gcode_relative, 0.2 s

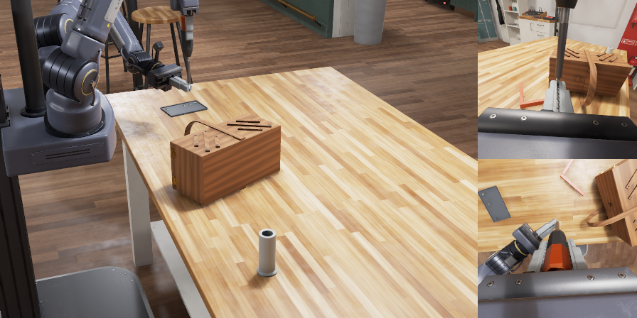R 440 81 1123, 0 0 -100, 0 -100 0, 32. L 434 91 950, 49 -85 -17, -87 -50 0, 2. Base. Camera -83 -1859 1673, 30 85 -44, 94 -34 -1

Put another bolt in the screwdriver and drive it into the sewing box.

T1 G91 G1 X0.0 Y0.0 Z0.0 A0.0 B0.0 C0.0 S0.7
T2 G91 G1 X-0.1 Y-0.2 Z1.9 A0.0 B0.0 C0.0 S0.4
